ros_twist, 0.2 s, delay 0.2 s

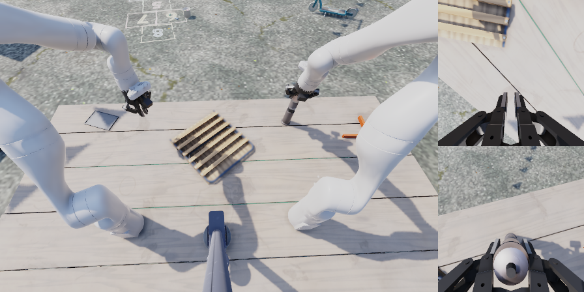R 540 -378 183, 41 -12 -90, -27 -96 1, 37. L 484 299 180, 0 0 -100, -76 66 0, 12. Camera -92 -3 811, 52 -2 -85, -4 -100 0

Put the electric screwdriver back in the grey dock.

right_twist: {linear: {x: 0.000, y: 0.000, z: 0.000}, angular: {x: 0.00, y: 0.00, z: 0.00}}
right_gripper: {position: 0.061}
left_twist: {linear: {x: 0.000, y: 0.000, z: 0.000}, angular: {x: 0.00, y: 0.00, z: 0.00}}
left_gripper: {position: 0.012}
